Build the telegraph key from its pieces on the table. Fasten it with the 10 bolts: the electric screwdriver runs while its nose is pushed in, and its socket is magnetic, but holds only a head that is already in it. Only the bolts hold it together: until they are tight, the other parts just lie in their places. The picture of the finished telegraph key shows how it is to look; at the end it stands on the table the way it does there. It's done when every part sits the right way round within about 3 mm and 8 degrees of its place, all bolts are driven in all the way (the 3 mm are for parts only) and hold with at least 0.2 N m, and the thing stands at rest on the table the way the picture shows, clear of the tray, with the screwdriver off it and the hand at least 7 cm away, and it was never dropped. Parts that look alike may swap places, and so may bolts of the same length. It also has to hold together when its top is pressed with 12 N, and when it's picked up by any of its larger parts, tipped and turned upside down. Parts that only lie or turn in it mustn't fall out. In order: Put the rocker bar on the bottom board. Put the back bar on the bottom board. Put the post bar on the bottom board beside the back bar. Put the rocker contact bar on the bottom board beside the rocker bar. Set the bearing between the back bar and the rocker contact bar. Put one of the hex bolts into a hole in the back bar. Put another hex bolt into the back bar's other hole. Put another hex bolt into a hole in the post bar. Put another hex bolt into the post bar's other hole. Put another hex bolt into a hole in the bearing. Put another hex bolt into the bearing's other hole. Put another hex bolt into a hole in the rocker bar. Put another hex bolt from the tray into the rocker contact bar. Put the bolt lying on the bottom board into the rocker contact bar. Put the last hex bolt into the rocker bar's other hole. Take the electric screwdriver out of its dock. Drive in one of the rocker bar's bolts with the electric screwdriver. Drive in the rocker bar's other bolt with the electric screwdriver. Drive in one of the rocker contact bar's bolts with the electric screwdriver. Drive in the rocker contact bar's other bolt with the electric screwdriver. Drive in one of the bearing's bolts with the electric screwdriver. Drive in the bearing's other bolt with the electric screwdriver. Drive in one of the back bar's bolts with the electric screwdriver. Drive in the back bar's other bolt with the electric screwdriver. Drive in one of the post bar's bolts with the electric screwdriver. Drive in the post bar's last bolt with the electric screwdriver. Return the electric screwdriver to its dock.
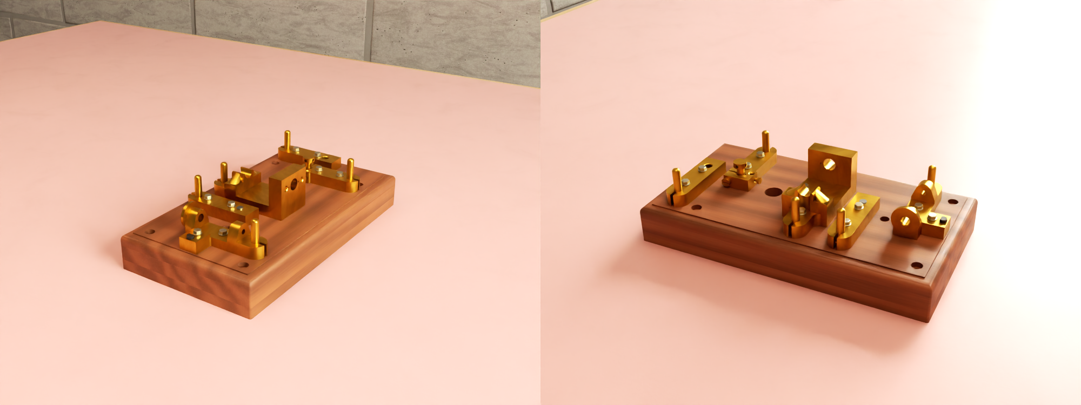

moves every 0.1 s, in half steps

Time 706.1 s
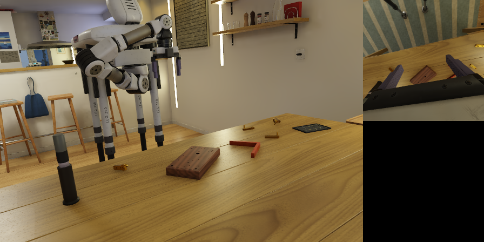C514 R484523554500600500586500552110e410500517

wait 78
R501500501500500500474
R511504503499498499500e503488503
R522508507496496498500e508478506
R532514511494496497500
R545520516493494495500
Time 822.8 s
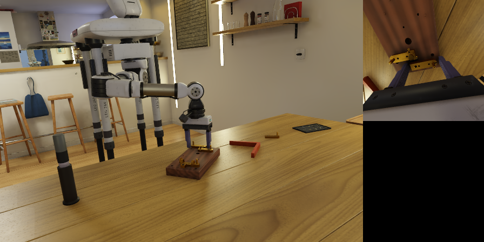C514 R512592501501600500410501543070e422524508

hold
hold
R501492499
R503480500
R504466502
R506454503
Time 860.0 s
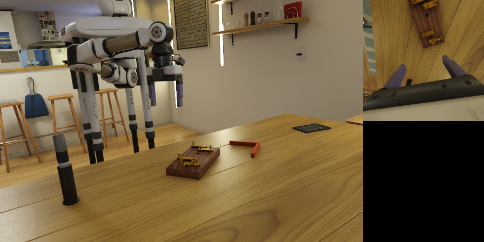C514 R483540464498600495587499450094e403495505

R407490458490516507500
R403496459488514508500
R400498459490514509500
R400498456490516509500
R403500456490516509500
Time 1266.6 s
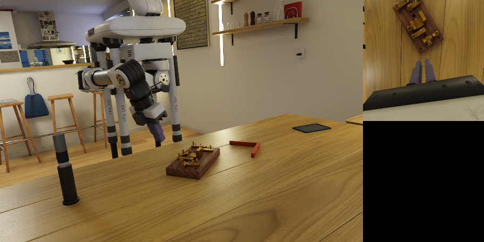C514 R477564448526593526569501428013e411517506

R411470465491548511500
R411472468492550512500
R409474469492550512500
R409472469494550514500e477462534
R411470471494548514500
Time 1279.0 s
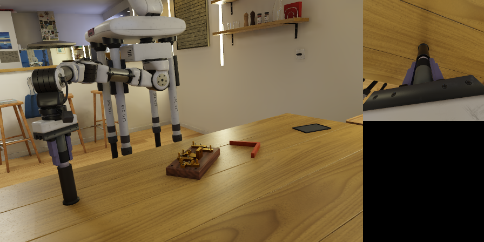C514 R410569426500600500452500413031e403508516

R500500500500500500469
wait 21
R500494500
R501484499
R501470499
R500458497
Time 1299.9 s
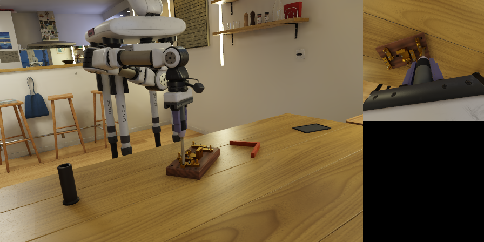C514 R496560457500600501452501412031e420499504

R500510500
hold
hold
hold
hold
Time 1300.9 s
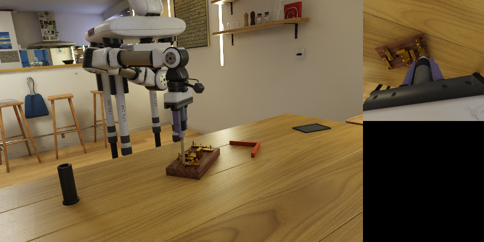C514 R496560457500600501452500412031e420499504

hold
hold
hold
R499510499
hold
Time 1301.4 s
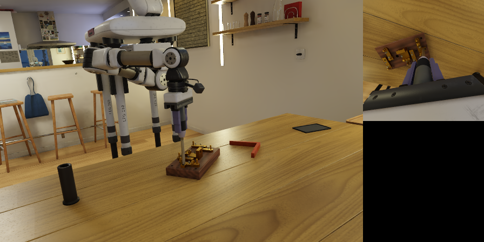C514 R496560457500600501452500412031e420499504

hold
hold
hold
hold
hold
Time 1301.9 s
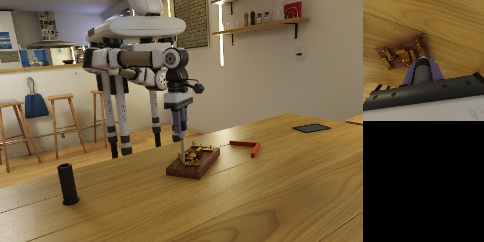C514 R496561457500600501452501412031e420499504

hold
hold
hold
R500508500
hold
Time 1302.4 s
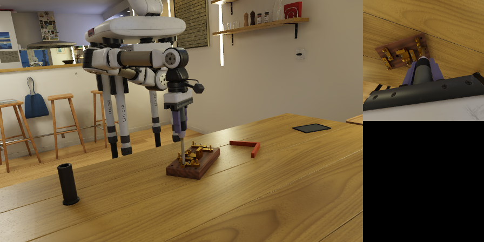C514 R496561457500600501452500412031e420499504

hold
hold
hold
hold
hold
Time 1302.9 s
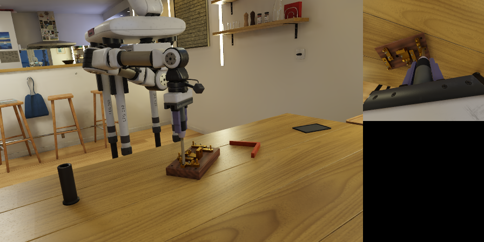C514 R496561457500600500452500412031e420499504

hold
hold
hold
hold
hold
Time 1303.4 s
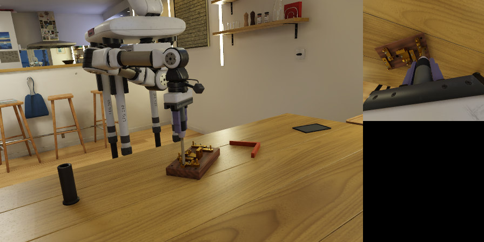C514 R496561457500600500452500412031e420499504

hold
hold
hold
hold
hold
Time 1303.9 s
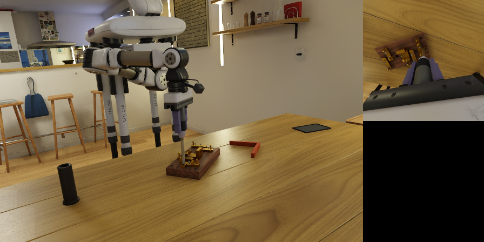C514 R496561457500600500452500412031e420499504

hold
hold
hold
hold
hold
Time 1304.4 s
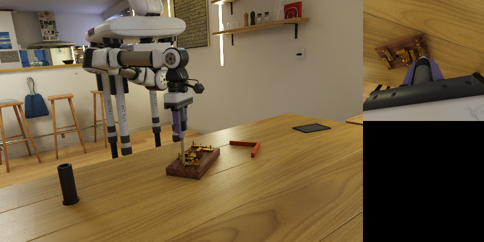C514 R496561457500600500452500412031e420499504

R499500499
R499492499
R501482501
R506470503
R518472508
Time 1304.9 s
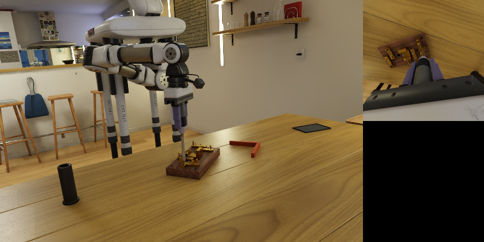C514 R497556457500600501452500412031e420497505

R525488510
R521502505
R510506502
hold
R501500501
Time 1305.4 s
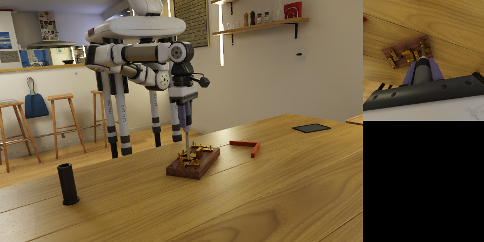C514 R501557458499600501452500412031e423497503

hold
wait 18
R499500499
R499502499
hold
R500502500
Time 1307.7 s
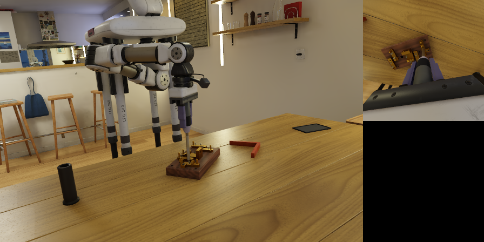C514 R501557458499600501452500412031e423497503

R500502500
R500504500
R500504500
R500504500
R500504500
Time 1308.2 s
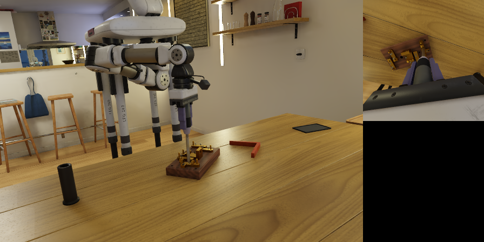C514 R501558458499600500452500412031e423498503

R500504500
R500506500
R500506500
hold
R500506500
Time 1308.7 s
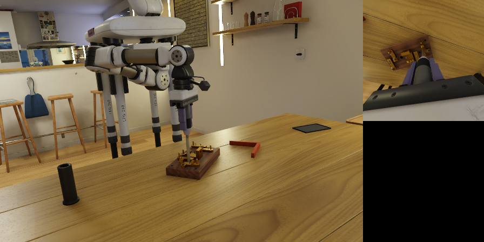C514 R501559458500600501452501412031e423498503

R500506500
R500508500
hold
R500508500
R500508500
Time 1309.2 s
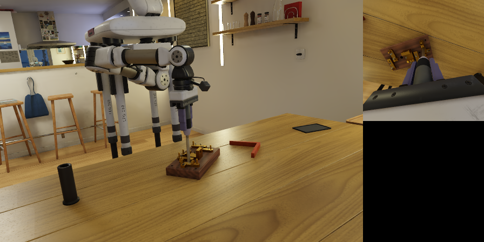C514 R501559458499600501452501412031e423498503

R499510499
hold
R500510500
hold
hold
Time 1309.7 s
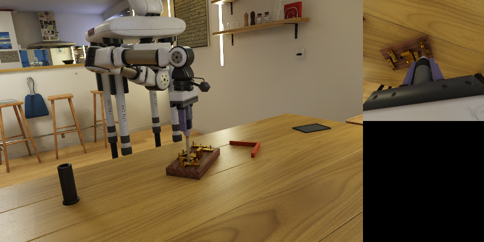C514 R501560458499600501452500412031e423498503

hold
hold
hold
hold
hold
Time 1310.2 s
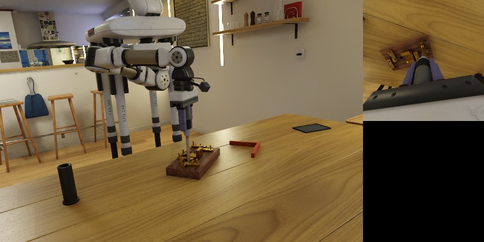C514 R501560458500600501452500412031e423498503

hold
R499510499
hold
hold
R501508499
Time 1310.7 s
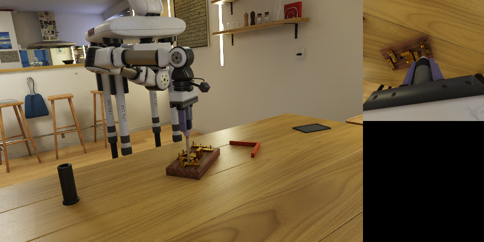C514 R501560458500600501452501412031e422499503

hold
hold
R500510500
hold
hold
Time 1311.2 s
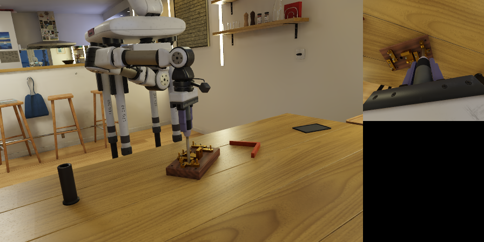C514 R501560458499600501452500412031e423499502

hold
hold
hold
hold
hold
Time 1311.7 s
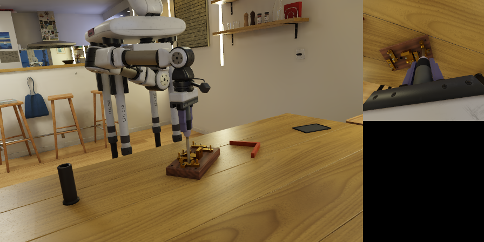C514 R501560458499600501452500412031e423499502

R499510499
hold
hold
hold
hold
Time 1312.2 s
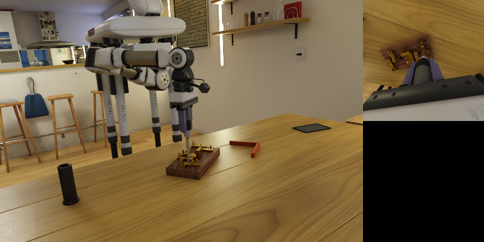C514 R501561458500600501452501412031e422499502

R500508500
hold
R499508501
hold
hold
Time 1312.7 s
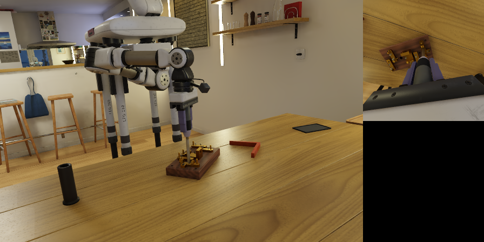C514 R501561458500600500452500412031e422499503

R499508499
hold
R500508497
hold
hold
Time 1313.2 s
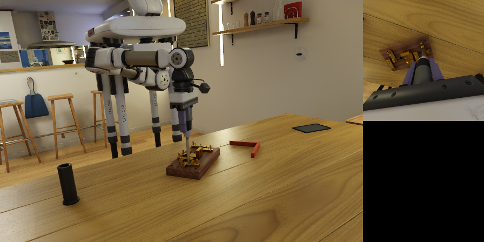C514 R501561458500600501452501412031e423499502

R500510500
hold
hold
hold
hold
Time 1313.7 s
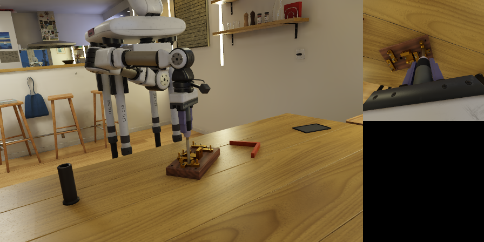C514 R501561458500600501452501412031e423499502

hold
hold
hold
R499510499
hold
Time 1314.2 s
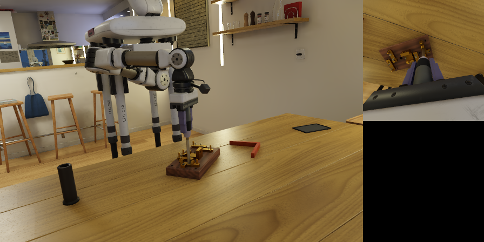C514 R501561458500600501452501412031e423499502

hold
hold
hold
hold
hold
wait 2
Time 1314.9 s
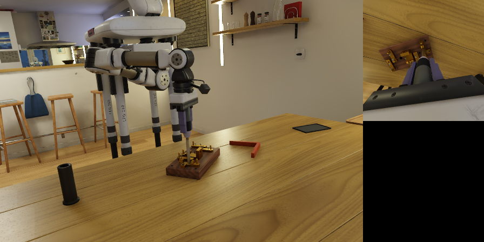C514 R501561458500600501452501412031e422499502

hold
hold
hold
hold
hold
